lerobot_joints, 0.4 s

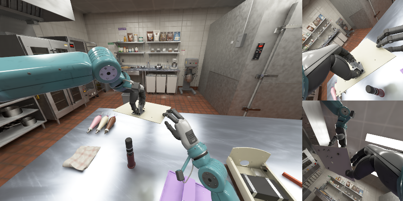R joints 6 10 -4 136 38 -12 -27, 503 -167 351, 96 27 -11, 8 10 99, 25, tips 15 27 124, 21 67 125, 4 67 125. L joints 125 14 -93 84 87 -60 42, 554 -60 393, 9 -8 -99, -81 58 -13, 30, tips 14 -23 124, 21 -68 125, 5 -69 125. Torso joints 266. Base. Head -13 24. Camera 175 -22 595, 89 -21 -41, -23 -97 0
{"right_j1.pos": 6.2, "right_j2.pos": 9.7, "right_j3.pos": -3.8, "right_j4.pos": 136.2, "right_j5.pos": 38.5, "right_j6.pos": -12.2, "right_j7.pos": -27.2, "right_grip.pos": 26, "right_thumb_x.pos": 14.8, "right_thumb_y.pos": 26.9, "right_thumb_z.pos": 124.0, "right_index_x.pos": 20.9, "right_index_y.pos": 67.3, "right_index_z.pos": 125.3, "right_middle_x.pos": 3.6, "right_middle_y.pos": 67.2, "right_middle_z.pos": 125.4, "left_j1.pos": 124.9, "left_j2.pos": 13.6, "left_j3.pos": -92.7, "left_j4.pos": 84.5, "left_j5.pos": 87.1, "left_j6.pos": -60.0, "left_j7.pos": 42.2, "left_grip.pos": 32, "left_thumb_x.pos": 14.1, "left_thumb_y.pos": -23.0, "left_thumb_z.pos": 124.1, "left_index_x.pos": 21.5, "left_index_y.pos": -67.7, "left_index_z.pos": 125.4, "left_middle_x.pos": 5.4, "left_middle_y.pos": -69.2, "left_middle_z.pos": 125.4, "t1.pos": 266.4, "forward.pos": 0.0, "left.pos": 0.0, "turn_left.pos": 0.0, "pan.pos": -13.5, "tilt.pos": 24.1}

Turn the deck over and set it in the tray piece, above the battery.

{"right_j1.pos": 18.7, "right_j2.pos": 5.0, "right_j3.pos": 1.8, "right_j4.pos": 139.3, "right_j5.pos": 17.7, "right_j6.pos": -55.1, "right_j7.pos": -4.9, "right_grip.pos": 27, "right_thumb_x.pos": 14.9, "right_thumb_y.pos": 26.7, "right_thumb_z.pos": 124.0, "right_index_x.pos": 20.9, "right_index_y.pos": 67.0, "right_index_z.pos": 125.3, "right_middle_x.pos": 3.6, "right_middle_y.pos": 66.7, "right_middle_z.pos": 125.6, "left_j1.pos": 125.1, "left_j2.pos": 13.8, "left_j3.pos": -92.7, "left_j4.pos": 84.9, "left_j5.pos": 86.8, "left_j6.pos": -59.8, "left_j7.pos": 42.5, "left_grip.pos": 16, "left_thumb_x.pos": 18.5, "left_thumb_y.pos": -63.9, "left_thumb_z.pos": 107.4, "left_index_x.pos": 20.0, "left_index_y.pos": -40.2, "left_index_z.pos": 114.5, "left_middle_x.pos": 5.2, "left_middle_y.pos": -51.8, "left_middle_z.pos": 118.2, "t1.pos": 266.7, "forward.pos": 0.0, "left.pos": 0.0, "turn_left.pos": 0.0, "pan.pos": -13.5, "tilt.pos": 24.3}
